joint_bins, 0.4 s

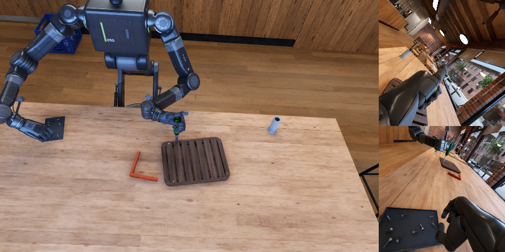R joints 49 47 -45 62 105 -83 -73, 481 -314 798, -17 15 -97, 25 96 10, 4, tips 17 33 106, 18 61 108, 7 43 74, -10 40 66, -22 39 59. L joints 27 27 -42 98 117 96 -11, 541 329 966, 94 33 8, 34 -93 -12, 0, tips 66 -94 79, 22 -39 74, 5 -36 72, -11 -30 65, -28 -40 73. Torso joints 284. Base. Camera 1212 330 1881, -61 3 -79, -2 100 6

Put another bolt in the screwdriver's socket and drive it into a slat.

128 128 128 128 128 128 128 9 128 128 128 128 128 128 128 128 128 128 128 128 128 128 128 128 128 128 127 128 128 128 0 128 128 128 128 128 128 128 128 128 128 128 128 128 128 128 128 128 128 128
